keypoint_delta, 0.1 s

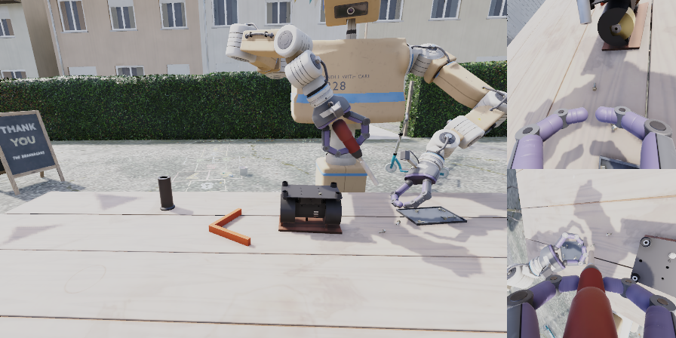R 253 150 667, 57 82 -2, -82 57 3, 23, tips 0 -21 130, 0 19 130. L 389 309 656, -64 63 -43, -25 36 90, 8, tips 0 13 129, 0 -12 130. Base. Camera 366, -1 28 96, 100 2 0

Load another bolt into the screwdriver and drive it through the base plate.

R501455499457533501476508501t500514493i500478485 L508494500512510500502508509t500500500i500500500 B500500500
